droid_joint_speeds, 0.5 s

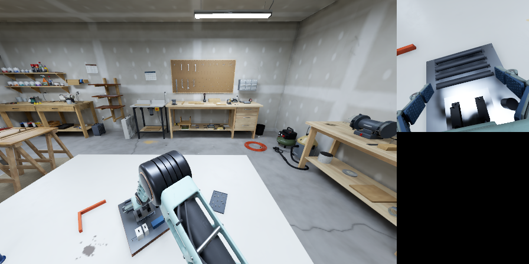R joints -44 51 -3 92 -8 -4 12, 575 474 49, 50 41 -76, 63 -78 -1, 138. Torso joints 304. Base. Camera 13 135 718, 93 0 -37, 0 -100 0

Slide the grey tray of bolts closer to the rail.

[0.40, -0.24, 0.28, 0.10, 0.00, 0.34, -0.03, 0.00, 0.000, 0.000, 0.000, 0.000]
